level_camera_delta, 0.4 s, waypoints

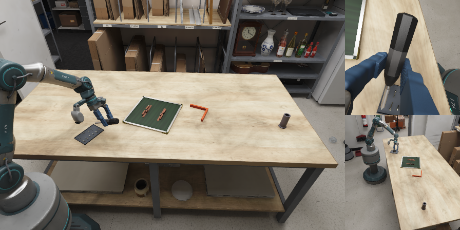R -371 822 919, 40 88 -25, -51 -1 -86, 33. Base. Camera 926, 1 63 77, 100 -1 0

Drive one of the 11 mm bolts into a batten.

R580454574483467457468 B500500500
